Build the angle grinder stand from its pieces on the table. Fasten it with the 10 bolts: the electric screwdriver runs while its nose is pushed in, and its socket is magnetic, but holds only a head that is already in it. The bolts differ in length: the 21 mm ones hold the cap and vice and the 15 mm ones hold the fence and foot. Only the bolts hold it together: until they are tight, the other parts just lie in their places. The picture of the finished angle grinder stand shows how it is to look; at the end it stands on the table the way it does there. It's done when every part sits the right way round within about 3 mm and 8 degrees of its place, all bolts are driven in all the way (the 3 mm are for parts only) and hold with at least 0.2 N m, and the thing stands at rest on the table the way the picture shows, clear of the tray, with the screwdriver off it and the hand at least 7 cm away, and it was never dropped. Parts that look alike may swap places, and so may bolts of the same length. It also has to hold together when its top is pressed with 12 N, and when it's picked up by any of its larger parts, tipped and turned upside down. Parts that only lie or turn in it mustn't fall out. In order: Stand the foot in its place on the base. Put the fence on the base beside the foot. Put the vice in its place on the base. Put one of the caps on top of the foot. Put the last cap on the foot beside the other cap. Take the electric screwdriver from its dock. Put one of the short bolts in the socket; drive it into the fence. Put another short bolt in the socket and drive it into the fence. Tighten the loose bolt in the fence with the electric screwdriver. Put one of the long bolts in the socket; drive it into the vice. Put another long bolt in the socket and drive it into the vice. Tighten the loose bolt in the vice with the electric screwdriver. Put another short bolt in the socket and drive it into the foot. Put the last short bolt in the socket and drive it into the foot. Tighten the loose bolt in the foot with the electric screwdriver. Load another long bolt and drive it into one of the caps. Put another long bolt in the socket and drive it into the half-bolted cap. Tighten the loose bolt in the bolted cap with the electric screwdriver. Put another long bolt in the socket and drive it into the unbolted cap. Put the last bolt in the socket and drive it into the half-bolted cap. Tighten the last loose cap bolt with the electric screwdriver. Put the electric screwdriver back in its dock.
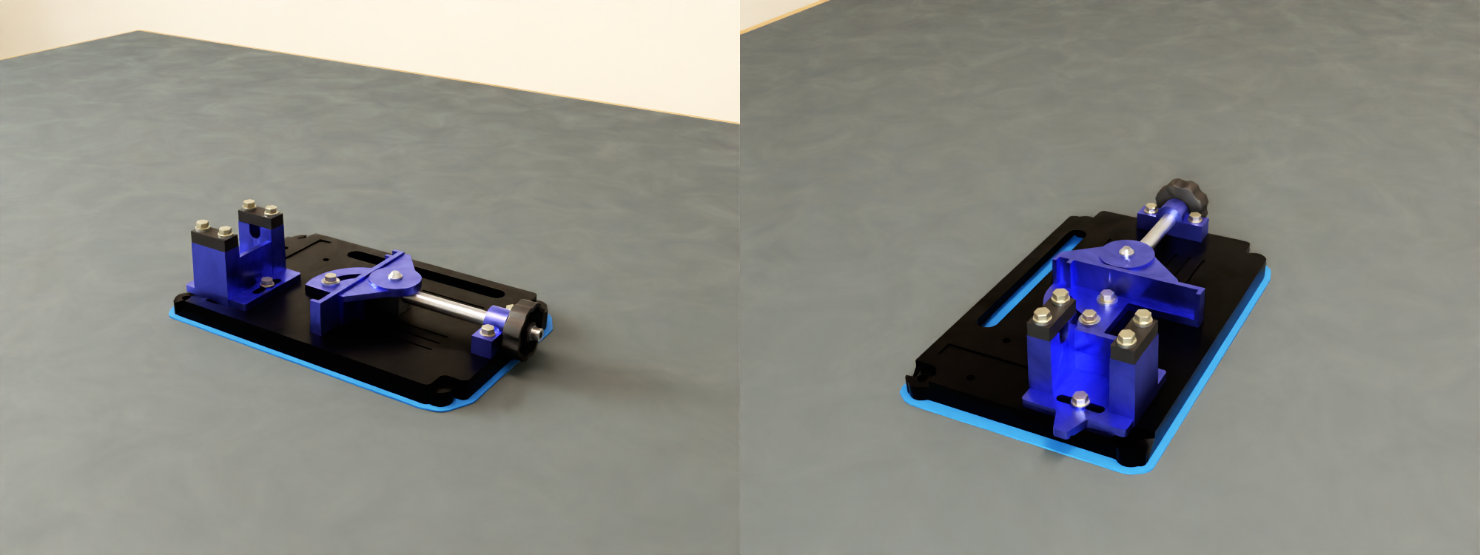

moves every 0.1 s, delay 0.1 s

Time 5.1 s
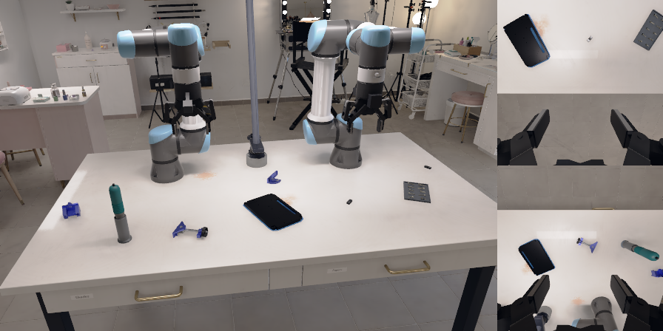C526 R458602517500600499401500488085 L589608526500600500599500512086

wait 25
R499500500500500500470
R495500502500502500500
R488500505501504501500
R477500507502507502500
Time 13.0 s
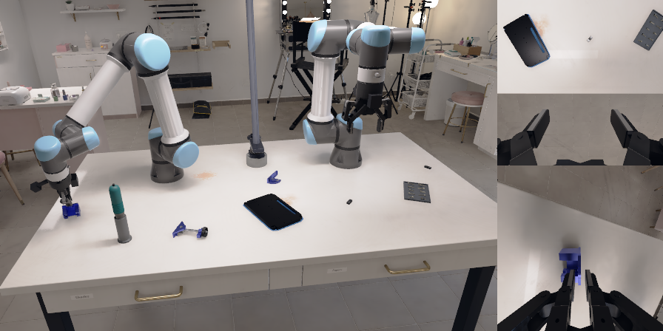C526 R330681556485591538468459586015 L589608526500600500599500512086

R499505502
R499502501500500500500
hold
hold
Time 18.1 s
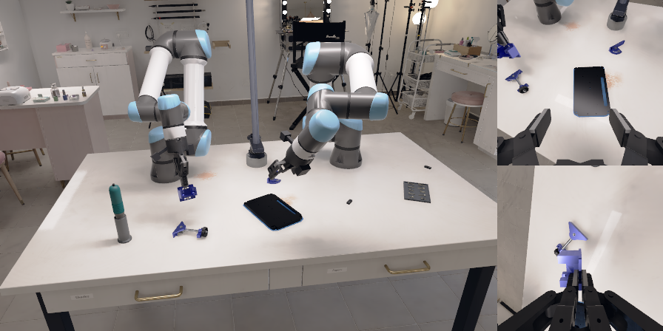C526 R445659546515593467458537583004 L527644528466578552587505549083

R552492494490498495500
R552492494490498495500
R552493493489498495500
R553494493489498495500
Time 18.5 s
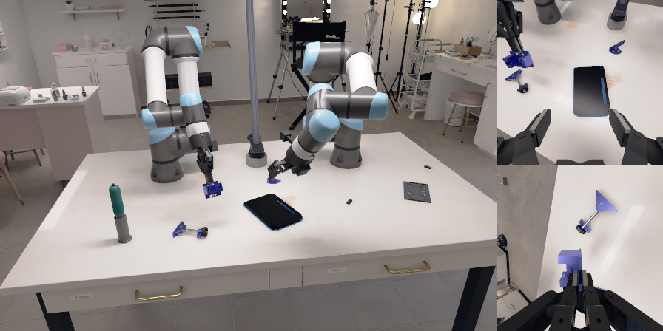C526 R467655545522586454459551576004 L527644528466578552587505549083

R552494494490499495500
R553493494490499495500
R553493493489498495500
R554492493489498495500
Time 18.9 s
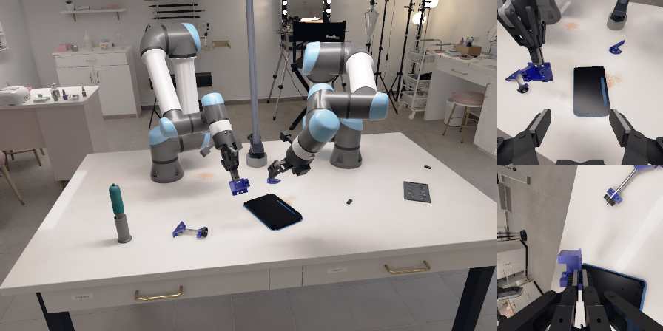C526 R493652543529576442462565566004 L527644528466578552587505549083

R553492494489498495500
R549493494490498496500
R543495495492498496500
R530497496494499497500
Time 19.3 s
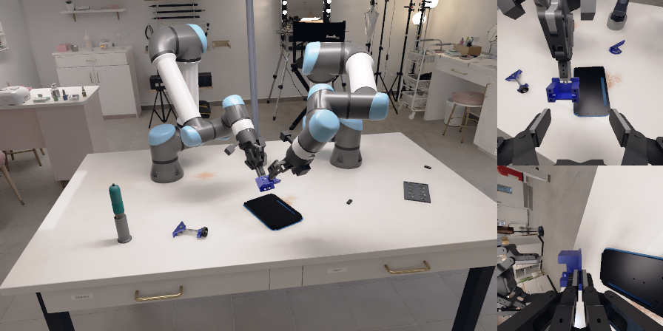C526 R514649542535566433465575556004 L527644528466578552587505549083

R518499497495499498500
R509499498
hold
hold
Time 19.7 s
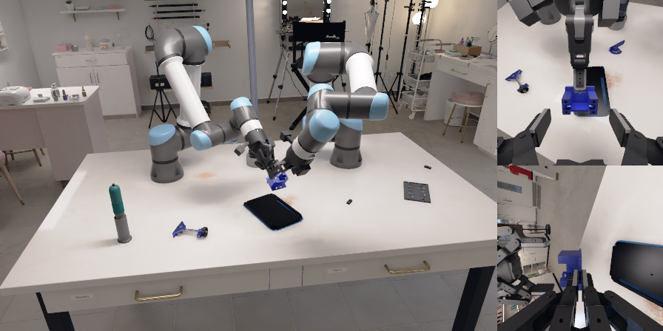C526 R519649541536562431466578552004 L527644528466578552587505549083

hold
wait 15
L499500501500500500485
L499502502
L498505504
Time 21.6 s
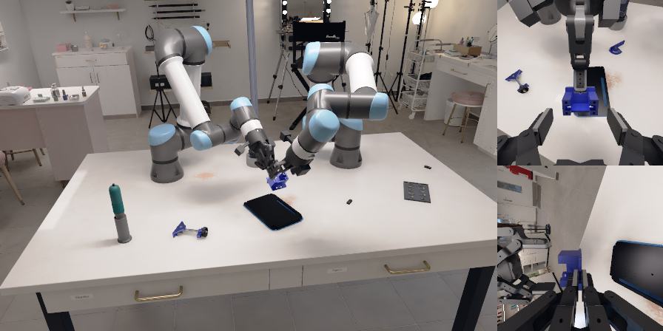C526 R519649541536562431466578552004 L526644529466578552587505549068

L497508506
L496509507
L496511508
L496511507
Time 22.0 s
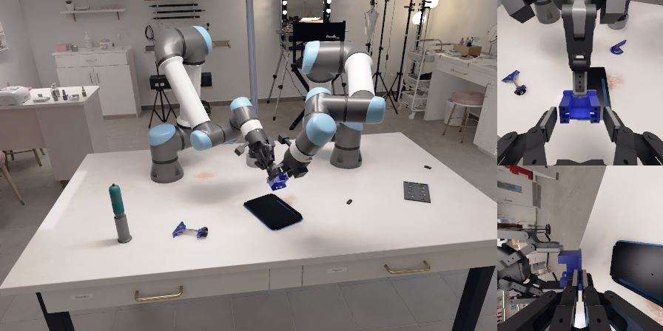C526 R519649541536562431466578552004 L525647531466578552587505549068

L496511507
L496508506
L497505504
L499502502
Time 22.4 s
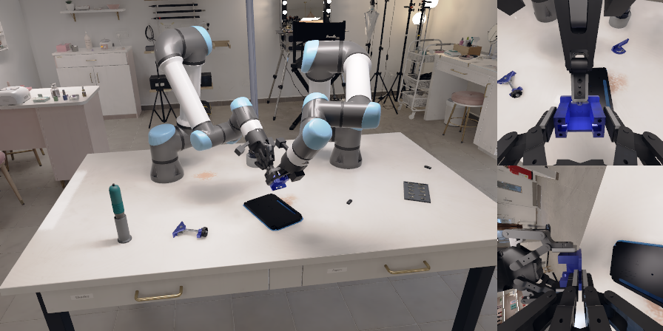C526 R519649541536562431466578552004 L523652534466578552587505549068

L500501501
hold
hold
L500500500500500500460
L500500500500500500460
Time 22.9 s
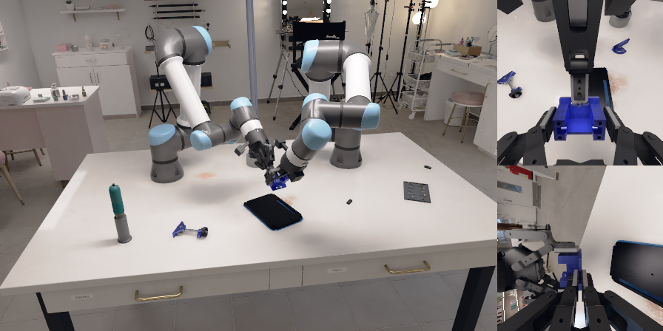C526 R519649541536562431466578552004 L523652534466578552587505549060

L500500500500500500460
R500500499 L500500500500500500490
L500500500500500500490
L500500501500500500490
L500500501
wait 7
R500500499500501500514
R500500499500501500509
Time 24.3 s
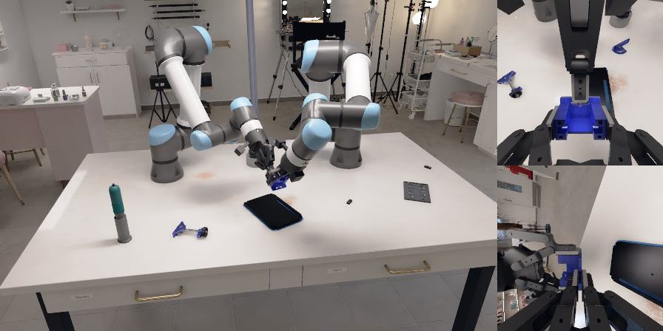C526 R519649541536562431466578552004 L523652534466578552587505550057

hold
hold
R500500501
R499498503
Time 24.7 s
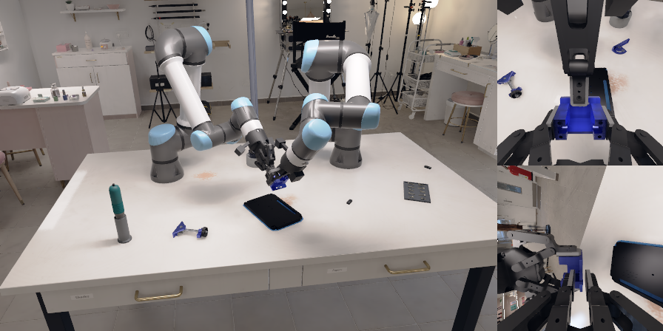C526 R519649541536562431466578553015 L523652534466578552587505550057

R498495505
R496491509
R494488512
R492487515
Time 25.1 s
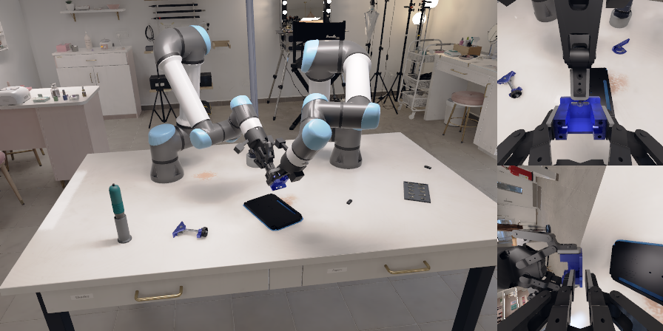C526 R518646544536562430466578552015 L523652534466578552587505550057

R492488515500500500500
R494490511
R497494506
R499497503
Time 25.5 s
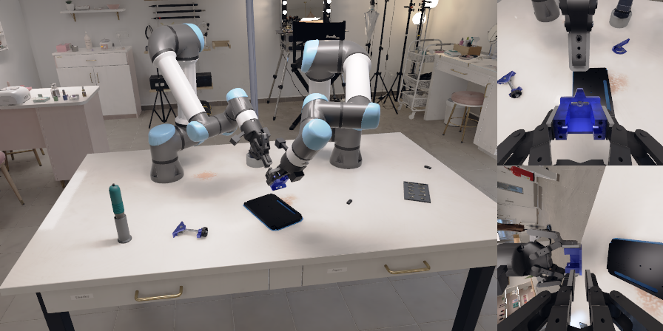C526 R515641549536562430466578552015 L523652534465578552587505550057

hold
hold
R500499500
hold
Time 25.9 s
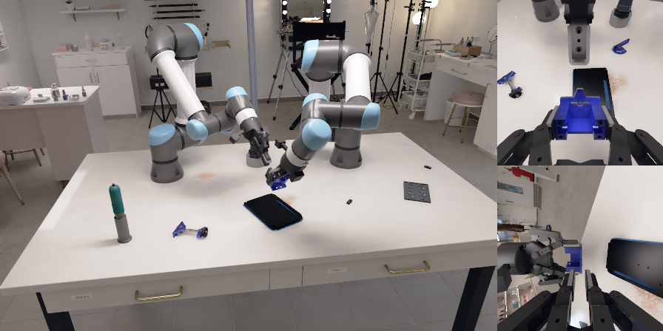C526 R515641549536562430466578552015 L523652534466578552587505550057

R500500500
hold
R495500500501500501500
R488500499503500501500
R478501499506500502500
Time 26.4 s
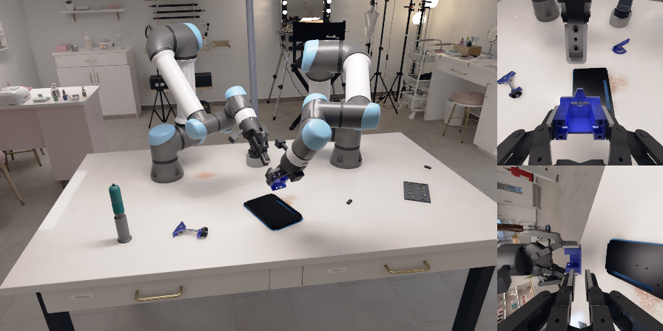C526 R513641549536563431466577553015 L523652534466578552587505550057

R468501498509500504500 L500500500
R458501498512500506500 L498503503499500499500
R452501498514500507500 L496507507497499497500
R449501497515500507500 L492513515492499495500
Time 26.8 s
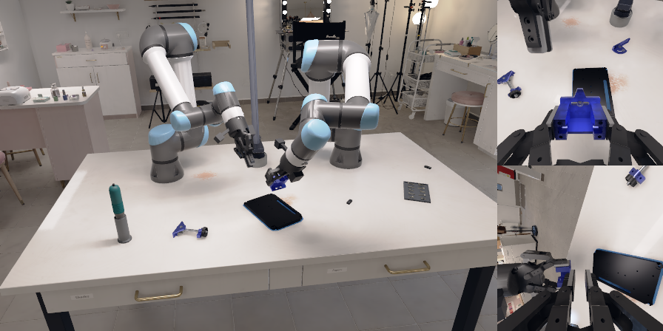C526 R498641548531574441460567563015 L522653535466579551587505550057

R448501496515500507500 L488519524488500493500
R449501497515500507500 L485524530485499491500
R449500498514500508500 L483527534483499490500
R449499498514501508500 L483528536482499490500
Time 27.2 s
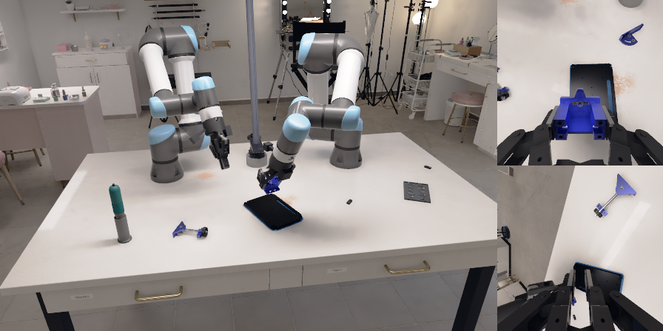C526 R476642545523588458454548575015 L516662545476590537586503550057

R449500497515501508500 L484528537482499490500
R455501497514500507500 L485527535483499490500
R461500497511500506500 L485528533483499490500
R472499497508500505500 L486527528485499491500
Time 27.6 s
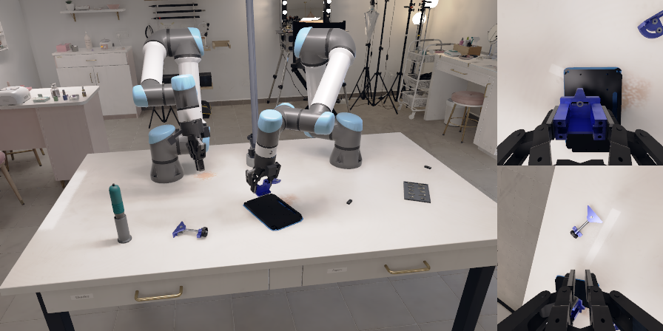C526 R455642544514596476450528582015 L509675561491599514586501551057

R483499498506500504500 L489525522489499494500
R492500499 L493523514493500496500
L497520507
L499514503
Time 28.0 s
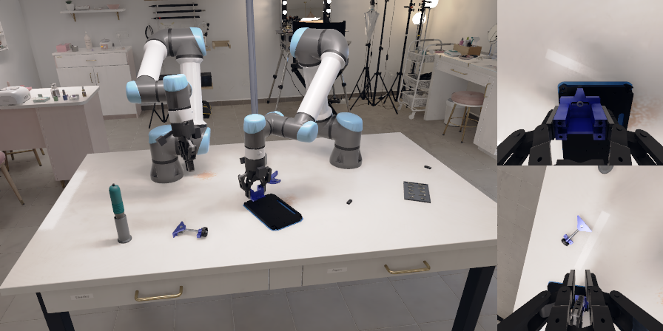C526 R449642543510598482449520584015 L504686568500600500586500551057

L500508501
hold
L500501500
hold
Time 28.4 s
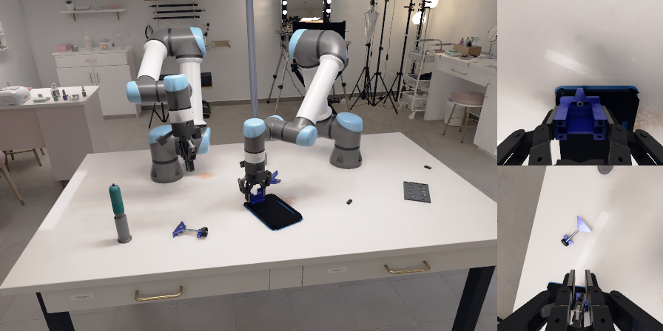C526 R449642543509598482449520584015 L504688569500600500586500551057

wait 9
L500501499
L500503499
L500504499
L500504499
L500504499
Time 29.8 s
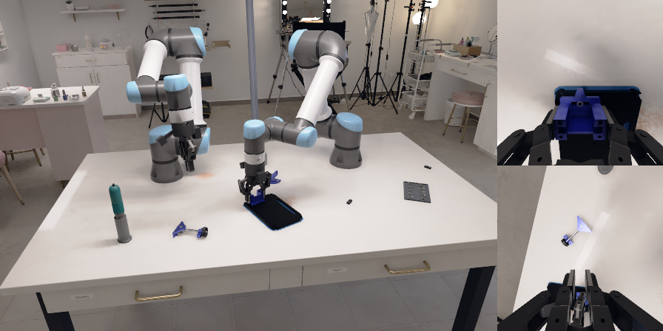C526 R449642543509598482449520584015 L504690568500600500586500551057

L500504500
L500503500
L500503500
hold
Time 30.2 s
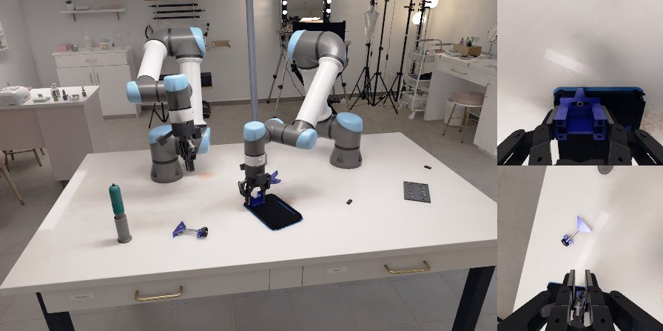C526 R449642543509598482449520584015 L504691568500600500586500551057

L500500500
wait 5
L500500500500500500514
L500500500500500500510
hold
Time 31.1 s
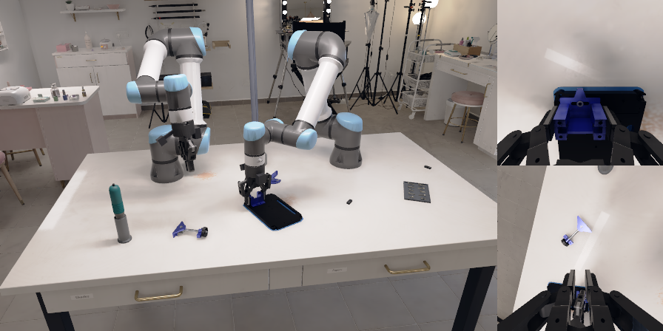C526 R449642543509598482449520584015 L504691568500600500586500551067

hold
hold
L500498500
L500496500
